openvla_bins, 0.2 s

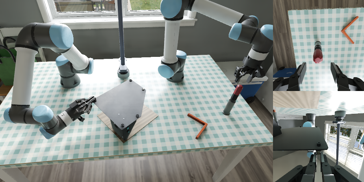R -262 53 1003, 69 -56 46, -72 -46 52, 8. L 596 -63 965, -1 73 68, -100 3 -5, 60. Camera 1638, 1 -74 -67

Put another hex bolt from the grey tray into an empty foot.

128 129 129 128 128 128 20 128 128 128 128 128 128 180
